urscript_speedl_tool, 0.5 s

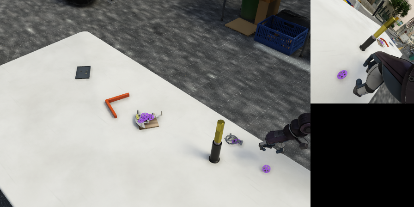R 477 1076 913, 0 100 -1, -97 0 23, 25, tips 13 13 90, 13 65 92, 5 37 62, -8 34 55, -18 33 50. Base. Camera 1164, 0 66 75, 100 -1 0

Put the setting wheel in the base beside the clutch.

speedl(in_tool([0.013, 0.000, 0.021, 0.01, -0.40, -0.02]), a=5)
rq_move(175)
set_thumb([0.000, 0.000, 0.000])
set_index([0.000, 0.000, 0.000])
set_middle([0.000, 0.000, 0.000])
set_ring([0.000, 0.000, 0.000])
set_little([0.000, 0.000, 0.000])
set_base([0.000, 0.000, 0.000])
